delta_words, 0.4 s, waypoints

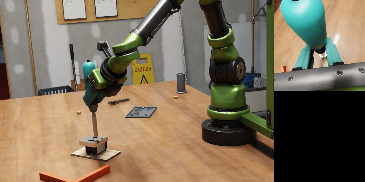R -143 274 1180, -49 65 58, 76 0 65, 30. Camera 455, -1 22 98, 100 7 0

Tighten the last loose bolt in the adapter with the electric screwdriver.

R down 10 away 1 tipaway 0 close 30
